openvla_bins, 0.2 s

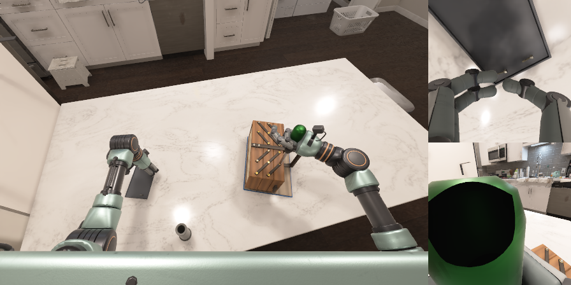R 194 -45 614, -82 -45 34, 57 -68 47, 0, tips 0 6 136, 12 -31 59, -12 -31 61. L -288 117 841, 7 47 88, -75 -55 35, 6, tips 0 12 130, 12 -11 130, -12 -11 131. Base. Head 0 56. Camera 786, 0 -56 -83

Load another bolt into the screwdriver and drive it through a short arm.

129 128 129 128 128 128 0 128 128 128 128 128 128 128 128 128 128 128 128 128 128 128 13 128 128 128 128 128 128 128 128 128 128 128 128 128 128
